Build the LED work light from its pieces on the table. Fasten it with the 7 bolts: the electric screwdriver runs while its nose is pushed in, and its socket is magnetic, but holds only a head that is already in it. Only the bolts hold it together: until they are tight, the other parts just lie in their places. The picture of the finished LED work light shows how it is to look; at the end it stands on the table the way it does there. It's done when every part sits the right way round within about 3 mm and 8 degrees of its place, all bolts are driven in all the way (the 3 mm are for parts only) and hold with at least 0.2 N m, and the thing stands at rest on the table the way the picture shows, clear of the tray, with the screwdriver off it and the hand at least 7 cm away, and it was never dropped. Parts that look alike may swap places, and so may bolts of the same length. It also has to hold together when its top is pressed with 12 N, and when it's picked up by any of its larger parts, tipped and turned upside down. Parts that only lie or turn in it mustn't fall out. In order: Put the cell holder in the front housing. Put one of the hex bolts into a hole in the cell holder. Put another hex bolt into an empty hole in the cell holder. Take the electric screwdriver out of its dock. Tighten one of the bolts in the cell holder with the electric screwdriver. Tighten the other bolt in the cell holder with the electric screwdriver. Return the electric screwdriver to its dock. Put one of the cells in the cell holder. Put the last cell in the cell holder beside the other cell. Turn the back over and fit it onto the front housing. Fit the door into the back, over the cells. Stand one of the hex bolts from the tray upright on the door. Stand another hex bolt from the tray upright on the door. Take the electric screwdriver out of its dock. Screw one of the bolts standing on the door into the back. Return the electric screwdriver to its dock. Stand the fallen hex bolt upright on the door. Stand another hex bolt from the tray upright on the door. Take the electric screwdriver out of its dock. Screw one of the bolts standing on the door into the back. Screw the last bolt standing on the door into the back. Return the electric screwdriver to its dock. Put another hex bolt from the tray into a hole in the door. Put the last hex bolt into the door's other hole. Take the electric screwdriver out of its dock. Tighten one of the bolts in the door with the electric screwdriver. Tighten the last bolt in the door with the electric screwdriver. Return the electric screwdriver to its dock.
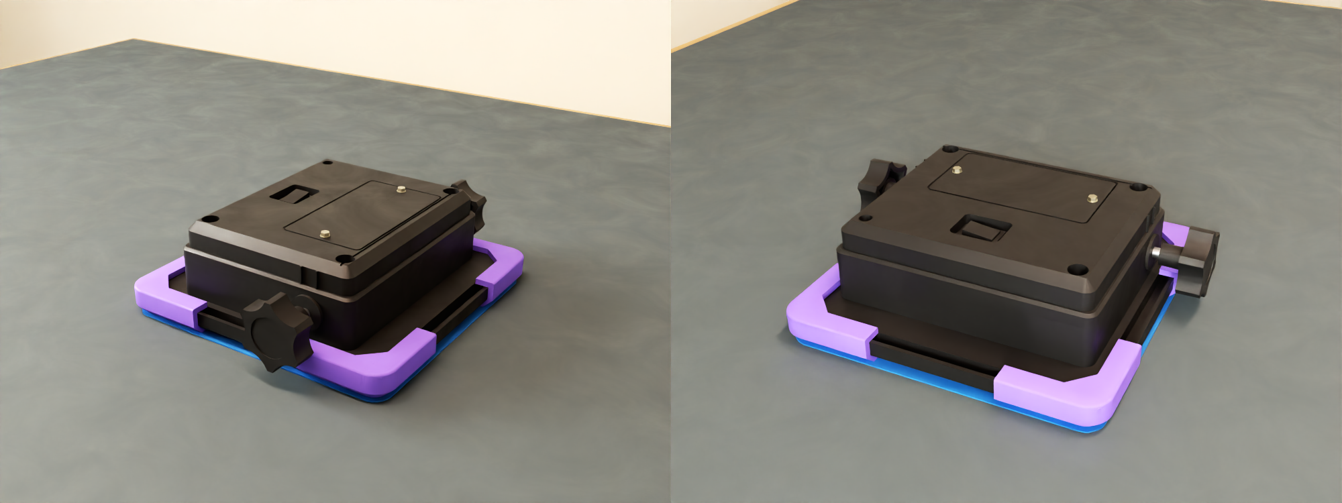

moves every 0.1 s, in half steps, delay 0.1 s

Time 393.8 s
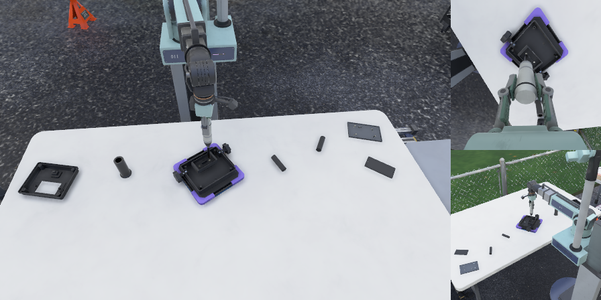C553 R484674406500600499492499400034e479621431

hold
hold
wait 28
R492494493500496500500
R479490483499490498500
R461486470497480499500
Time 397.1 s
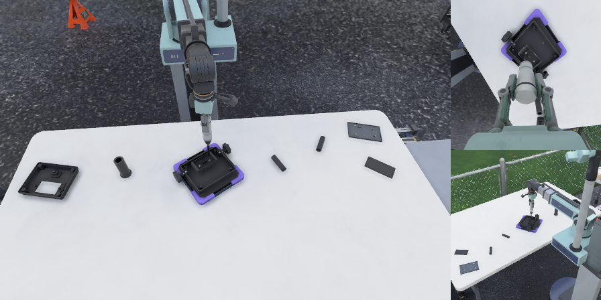C553 R483673406500600499494499400034e478620430

R451486461498468501500
R452492461500464500500
R461502470503466501500
R475508481503478501500
R487506491501488502500
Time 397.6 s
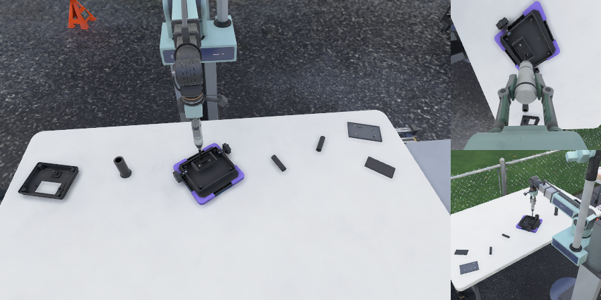C553 R475672399501600499514499401034e471619424

hold
hold
hold
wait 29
R500506500500496500500
R500522500501486497500
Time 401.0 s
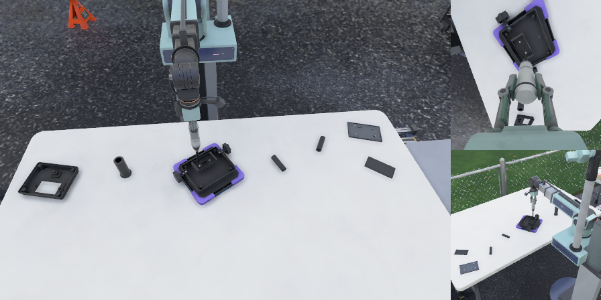C553 R474673398500600500517500402034e471620423

R500540500501474497500
R500542500501474497500
R500528500499482498500
hold
R500502500500496500500
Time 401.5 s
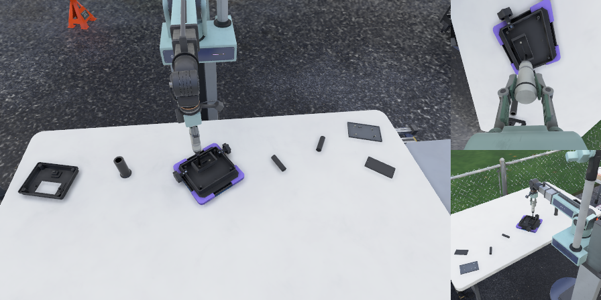C553 R474680398502600500531499405034e470625423

R500498500
hold
hold
hold
hold
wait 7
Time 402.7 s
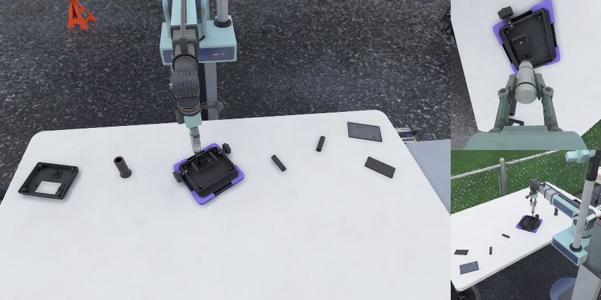C553 R474680398502600500532500405034e470625423

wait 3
R502498499501500502500
R504498498
hold
R502498499501500502500
hold
hold
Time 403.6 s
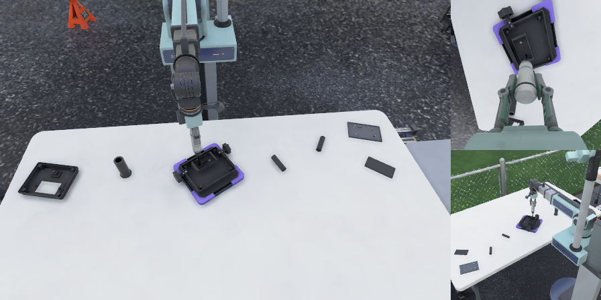C553 R474680398500600501532501405034e471625422

hold
hold
hold
hold
hold
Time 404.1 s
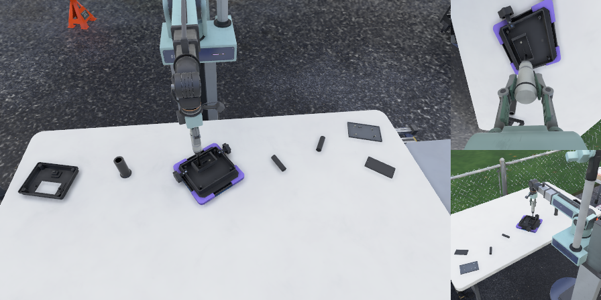C553 R474680398500600501532501405034e471625422

hold
hold
hold
hold
R500500500
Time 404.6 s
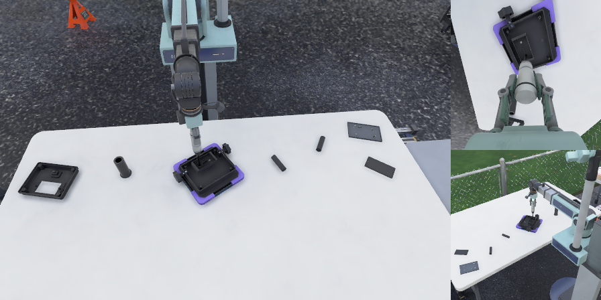C553 R474680398500600501532501405034e471625422

R500502500
hold
hold
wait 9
R500498500499500498500
R498498501
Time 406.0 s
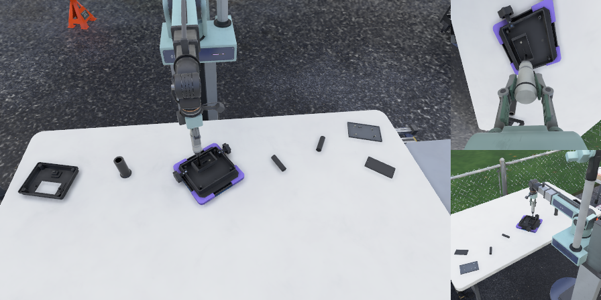C553 R474681398500600501532501405034e471626422

R496498502
R496498502499500498500
R498498501
hold
hold
